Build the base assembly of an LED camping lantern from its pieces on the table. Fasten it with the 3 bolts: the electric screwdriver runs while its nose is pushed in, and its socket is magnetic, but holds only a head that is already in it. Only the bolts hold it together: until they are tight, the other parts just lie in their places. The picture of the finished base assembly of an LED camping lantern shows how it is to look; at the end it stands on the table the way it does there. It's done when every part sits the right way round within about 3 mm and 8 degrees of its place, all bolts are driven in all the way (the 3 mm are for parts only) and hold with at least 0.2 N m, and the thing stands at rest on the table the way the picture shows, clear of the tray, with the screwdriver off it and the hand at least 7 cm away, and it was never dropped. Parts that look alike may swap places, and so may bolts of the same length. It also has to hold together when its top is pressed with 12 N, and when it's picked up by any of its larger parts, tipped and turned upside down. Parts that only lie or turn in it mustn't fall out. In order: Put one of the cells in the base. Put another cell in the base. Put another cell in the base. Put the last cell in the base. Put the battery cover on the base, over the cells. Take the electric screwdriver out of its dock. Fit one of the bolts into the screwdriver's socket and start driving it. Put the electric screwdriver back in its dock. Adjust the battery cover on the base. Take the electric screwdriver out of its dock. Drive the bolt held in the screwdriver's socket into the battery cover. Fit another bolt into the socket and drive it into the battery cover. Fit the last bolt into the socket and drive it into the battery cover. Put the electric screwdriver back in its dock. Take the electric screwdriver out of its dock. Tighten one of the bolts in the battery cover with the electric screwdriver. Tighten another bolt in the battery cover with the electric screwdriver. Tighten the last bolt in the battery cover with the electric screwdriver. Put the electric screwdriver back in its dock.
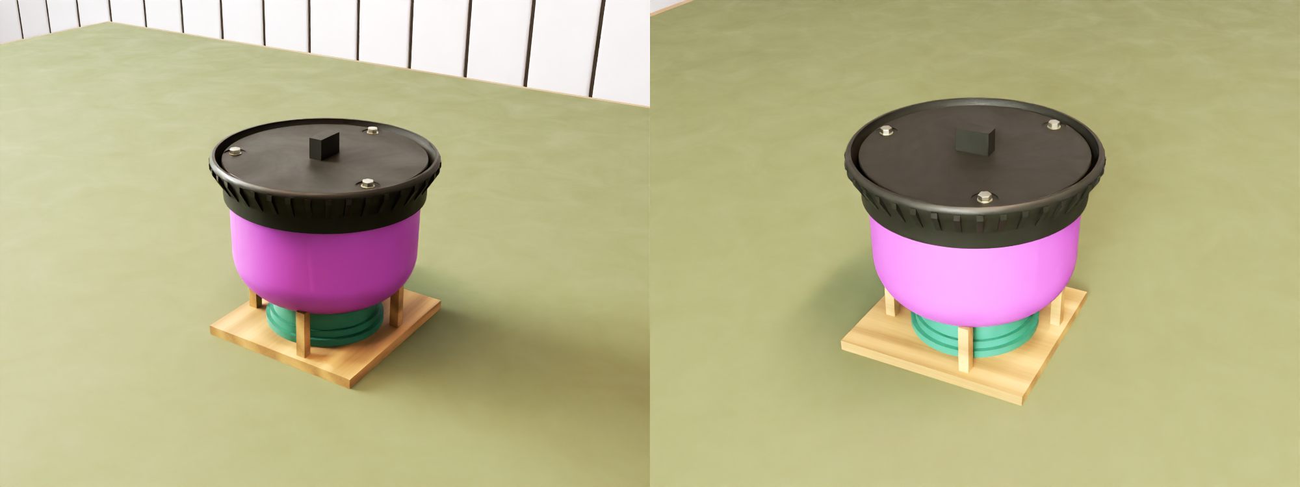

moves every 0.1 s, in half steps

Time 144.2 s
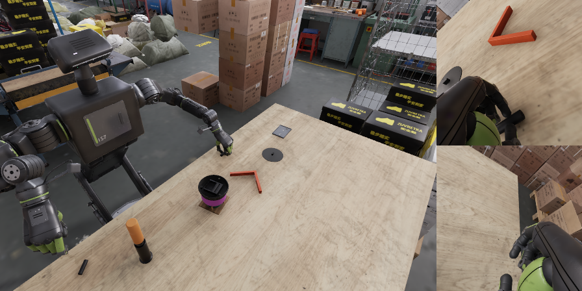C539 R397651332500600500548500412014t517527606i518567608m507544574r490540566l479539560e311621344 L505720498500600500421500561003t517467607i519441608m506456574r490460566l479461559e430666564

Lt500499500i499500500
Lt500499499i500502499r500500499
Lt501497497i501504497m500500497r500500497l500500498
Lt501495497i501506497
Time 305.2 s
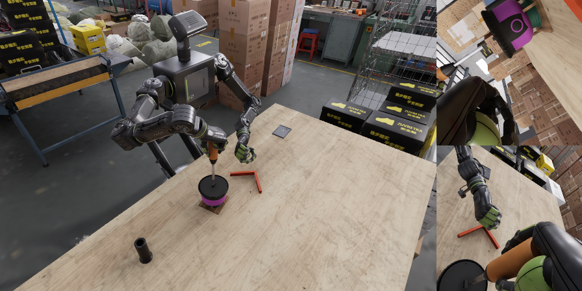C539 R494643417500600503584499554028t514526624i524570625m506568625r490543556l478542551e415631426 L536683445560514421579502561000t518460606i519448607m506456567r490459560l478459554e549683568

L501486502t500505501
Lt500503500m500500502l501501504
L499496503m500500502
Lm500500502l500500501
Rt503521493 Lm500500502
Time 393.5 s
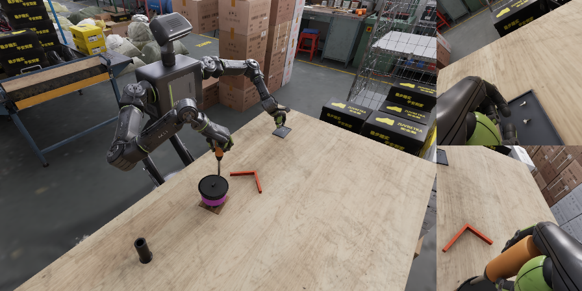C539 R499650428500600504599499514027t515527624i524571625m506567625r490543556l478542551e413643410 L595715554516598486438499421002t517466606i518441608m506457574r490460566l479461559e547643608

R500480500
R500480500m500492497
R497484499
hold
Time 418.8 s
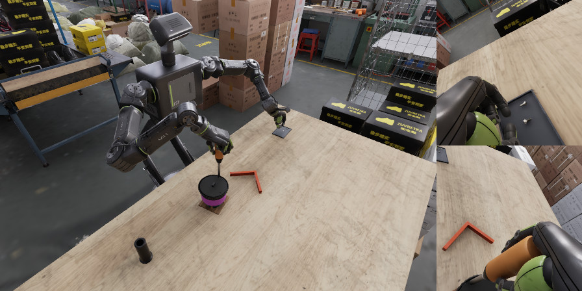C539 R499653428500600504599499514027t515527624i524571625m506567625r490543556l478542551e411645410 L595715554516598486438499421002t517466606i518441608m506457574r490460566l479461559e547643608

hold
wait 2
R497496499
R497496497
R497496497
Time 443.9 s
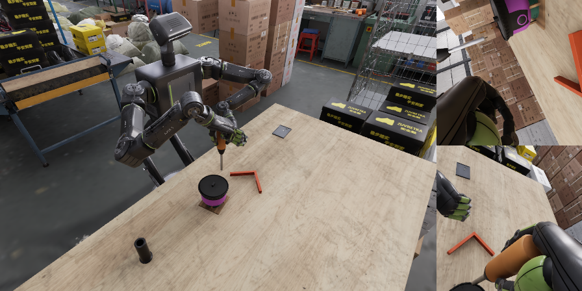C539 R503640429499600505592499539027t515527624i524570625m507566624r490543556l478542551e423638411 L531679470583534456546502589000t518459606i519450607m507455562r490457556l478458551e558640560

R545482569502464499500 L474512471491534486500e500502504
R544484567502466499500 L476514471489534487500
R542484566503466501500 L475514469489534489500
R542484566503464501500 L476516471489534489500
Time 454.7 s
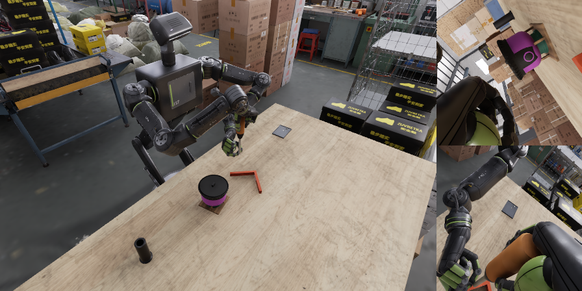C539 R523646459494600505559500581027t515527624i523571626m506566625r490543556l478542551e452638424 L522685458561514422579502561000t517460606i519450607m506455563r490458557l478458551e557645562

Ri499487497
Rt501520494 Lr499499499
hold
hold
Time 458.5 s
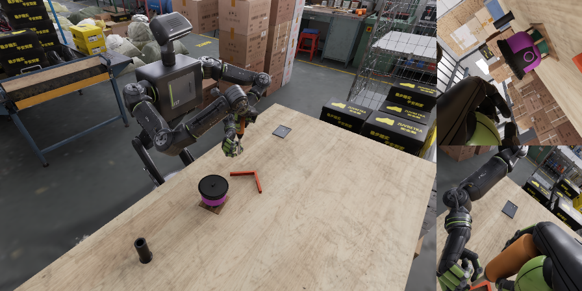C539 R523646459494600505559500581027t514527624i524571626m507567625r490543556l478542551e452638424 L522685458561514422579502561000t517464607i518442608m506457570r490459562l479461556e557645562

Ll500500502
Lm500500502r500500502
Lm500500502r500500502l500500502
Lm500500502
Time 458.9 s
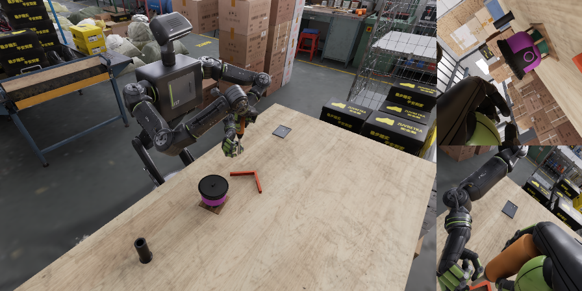C539 R523646459494600505559500581027t515527624i524571626m507567625r490543556l478542551e452638424 L522685458561514422579502561003t517467606i518440608m506457572r490459565l478460558e557645562

Lr500501501
Lr500501501
hold
hold
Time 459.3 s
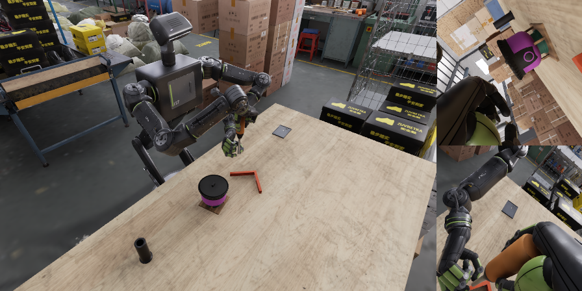C539 R523646459494600505559500581027t515527624i524571626m507567625r490543556l478542551e452638424 L522685458561514422579502561003t517467606i518440608m507457574r490460566l478461559e557645562

hold
hold
hold
hold
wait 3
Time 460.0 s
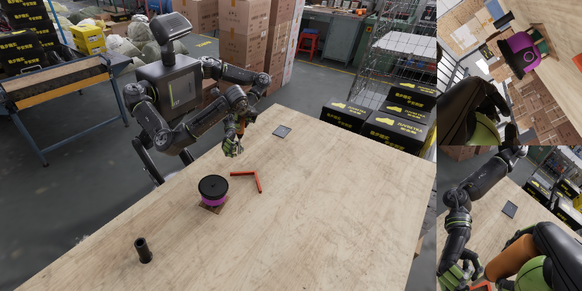C539 R523646459494600505559500581027t515527624i524571626m507567625r490543556l478542551e452638424 L522685458561514422579502561003t517467606i518440608m507457574r490460566l478461559e557645562

hold
R496494501
R497492503i498487496
R497490503
R495490504
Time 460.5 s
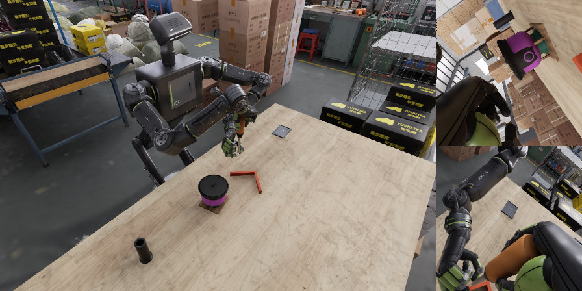C539 R523645459494600505559500581027t515527624i524571625m507567625r490543556l478542551e452637424 L522685458561514422579502561003t517467606i518440608m507457574r490460566l478461559e557645562

hold
Ri498487497
hold
hold
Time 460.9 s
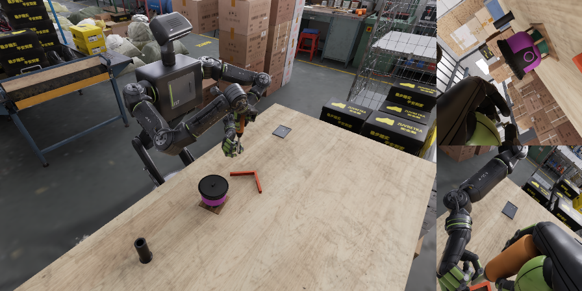C539 R522645459494600505559500581027t515527624i524571625m507567625r490543556l478542551e452637424 L522685458561514422579502561003t517467606i518440608m507457574r490460566l478461559e557645562

hold
hold
hold
Rt503520494
hold
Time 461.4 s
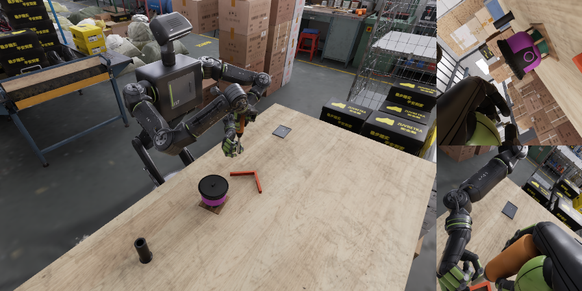C539 R522645459494600505559500581027t515527624i524571625m507567625r490543556l478542551e452637424 L522685458561514422579502561003t517467606i518440608m507457574r490460566l478461559e557645562

hold
hold
R498494501t502520494
R500496500
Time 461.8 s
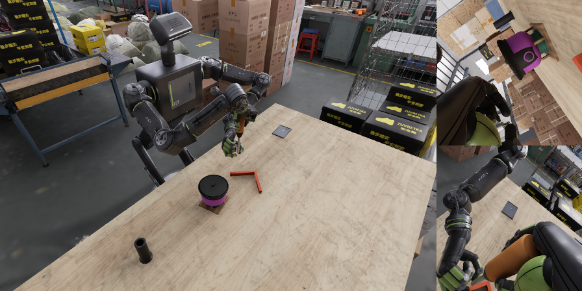C539 R522645459494600505559500581027t515527624i524571625m507567625r490543556l478542551e452637424 L522685458561514422579502561003t517467606i518440608m507457574r490460566l478461559e557645562

R502496499
hold
R498496501
hold
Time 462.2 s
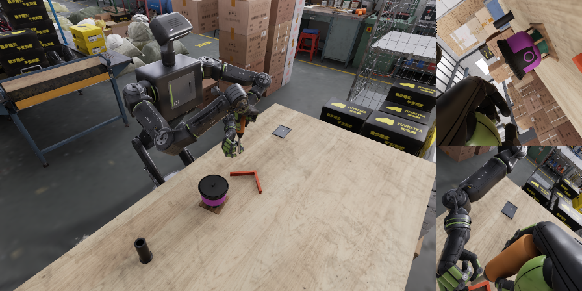C539 R523645459494600505559500581027t515527624i524571625m507567625r490543556l478542551e453637424 L522685458561514422579502561003t517467606i518440608m507457574r490460566l478461559e557645562

hold
hold
Rt501520494
hold
hold
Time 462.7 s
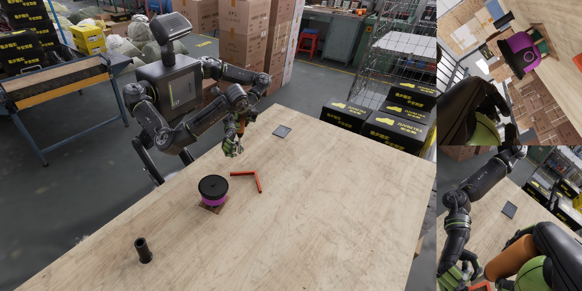C539 R523645459494600505559500581027t515527624i524571625m507567625r490543556l478542551e453637424 L522685458561514422579502561003t517467606i518440608m507457574r490460566l478461559e557645562

hold
Rt502520494
hold
hold
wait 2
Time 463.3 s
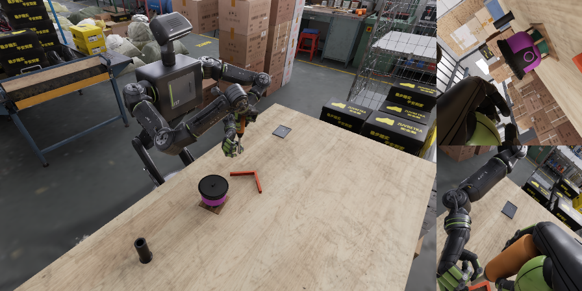C539 R523645459494600505559500581027t515527624i524571625m507567625r490543556l478542551e453637424 L522685458561514422579502561003t517467606i518440608m507457574r490460566l478461559e557645562

hold
Rm499493497
hold
hold
Rm500493498
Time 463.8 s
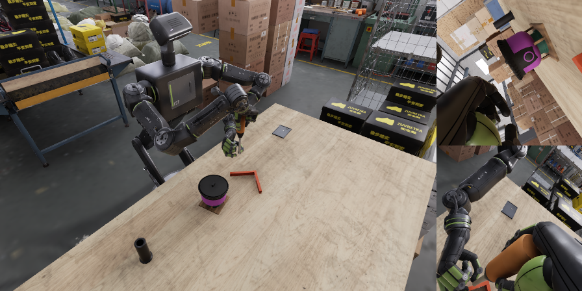C539 R523645459494600505559500581027t515527624i524571625m506567625r490543556l478542551e453637424 L522685458561514422579502561003t517467606i518440608m507457574r490460566l478461559e557645562

hold
hold
hold
hold
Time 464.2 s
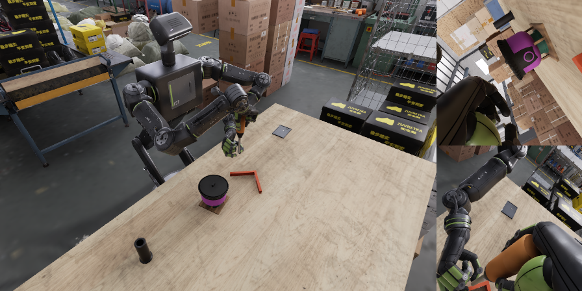C539 R523645459494600505559500581027t515527624i524571625m506567625r490543556l478542551e453637424 L522685458561514422579502561003t517467606i518440608m507457574r490460566l478461559e557645562

hold
hold
hold
hold
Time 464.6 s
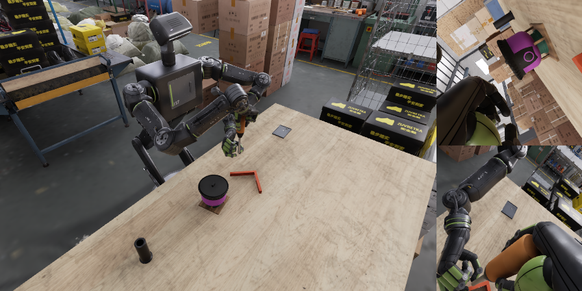C539 R523645459494600505559500581027t515527624i524571625m506567625r490543556l478542551e453637424 L522685458561514422579502561003t517467606i518440608m507457574r490460566l478461559e557645562

hold
hold
hold
hold
hold
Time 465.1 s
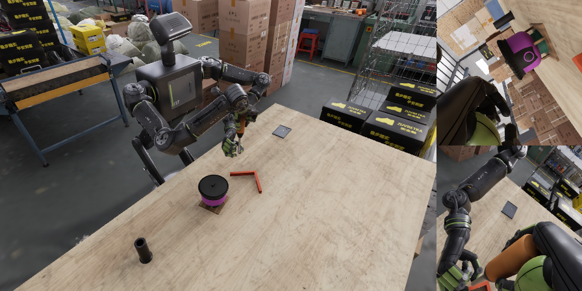C539 R523645459494600505559500581027t515527624i524571625m506567625r490543556l478542551e453637424 L522685458561514422579502561003t517467606i518440608m507457574r490460566l478461559e557645562

hold
hold
Rt501520494
hold
hold
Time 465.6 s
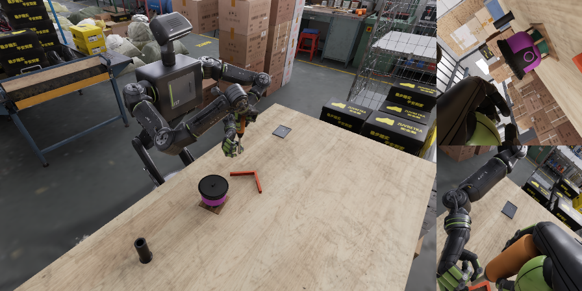C539 R523645459494600505559500581027t514527624i524571625m506567625r490543556l478542551e453637424 L522685458561514422579502561003t517467606i518440608m507457574r490460566l478461559e557645562

hold
hold
Rt503520494
hold
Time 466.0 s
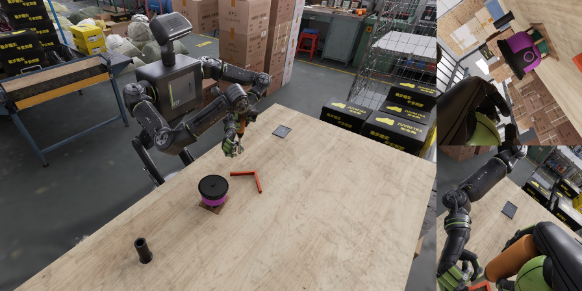C539 R523645459494600505559500581027t514527624i524571625m506567625r490543556l478542551e453637424 L522685458561514422579502561003t517467606i518440608m507457574r490460566l478461559e557645562

hold
hold
hold
hold
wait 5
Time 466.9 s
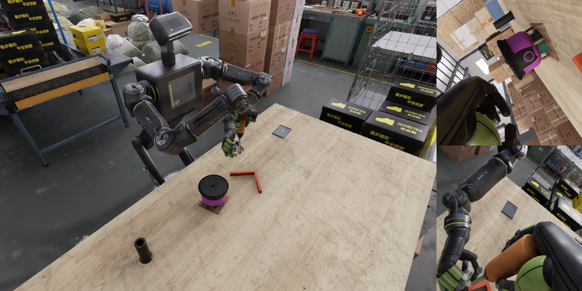C539 R523645459494600505559500581027t514527624i524571625m506567625r490543556l478542551e453637424 L522685458561514422579502561003t517467606i518440608m507457574r490460566l478461559e557645562

hold
hold
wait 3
R496496501
R494496502
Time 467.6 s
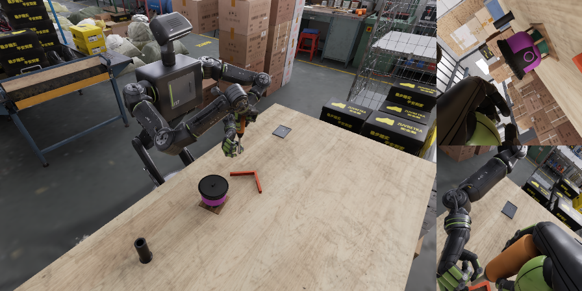C539 R523645459494600505559500581027t514527624i524571625m506567625r490543556l478542551e453637424 L522685458561514422579502561003t517467606i518440608m507457574r490460566l478461559e557645562

hold
hold
R496496500
hold
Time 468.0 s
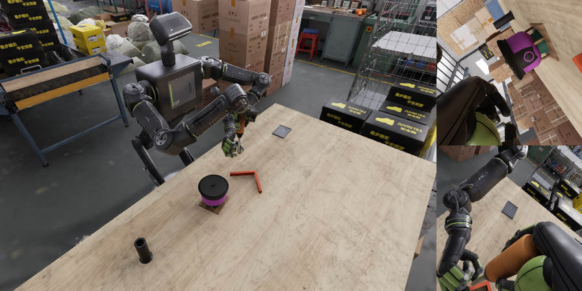C539 R522645459494600505559500581027t514527624i524571625m506567625r490543556l478542551e452637424 L522685458561514422579502561003t517467606i518440608m507457574r490460566l478461559e557645562

hold
Rm500492497
hold
hold
hold
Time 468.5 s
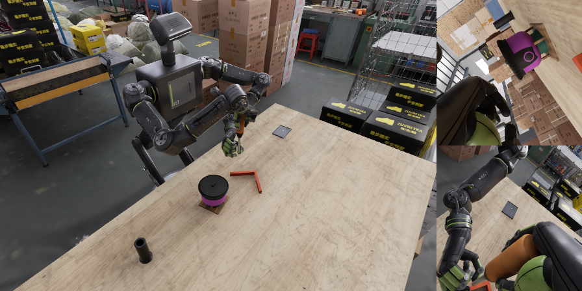C539 R522645459494600505559500581027t514527624i524571625m506567625r490543556l478542551e452637424 L522685458561514422579502561003t517467606i518440608m507457574r490460566l478461559e557645562

hold
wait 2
R499496503
R500496504
hold
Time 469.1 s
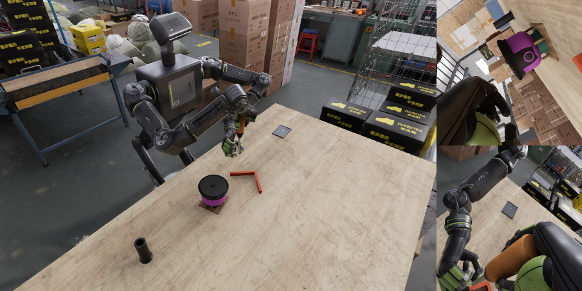C539 R523645459494600505559500581027t514527624i524571625m506567625r490543556l478542551e453637424 L522685458561514422579502561003t517467606i518440608m507457574r490460566l478461559e557645562

hold
hold
hold
Rt502520494
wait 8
Lt500499500i500501500
Lt500495500i501505500
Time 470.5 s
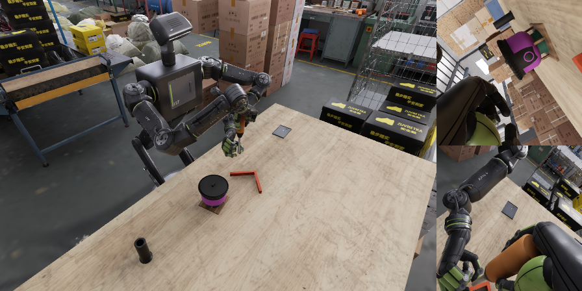C539 R523645459494600505559500581027t514527624i524571625m506567625r490543556l478542551e453637424 L522685458561514422579502561003t517467606i518440608m507457574r490460566l478461559e557645562

hold
Li501505500
Li500505500
Lt500499500i500505500
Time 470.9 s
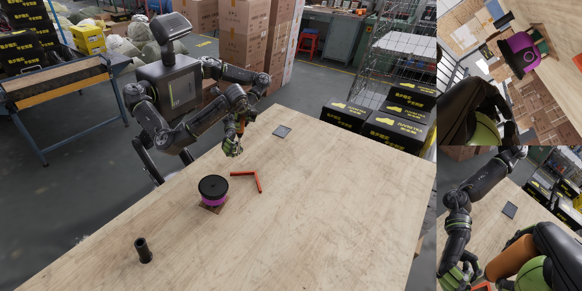C539 R523645459494600505559500581027t514527624i524571625m506567625r490543556l478542551e453637424 L522685458561514422579502561000t517462606i519446608m507457574r490460566l478461559e557645562

Lt500498500
Lt500501500i500501500
Lt501496498i501505497m500500499r500500499l501500499
L496496501t501495497m500500498r500500497l501500498
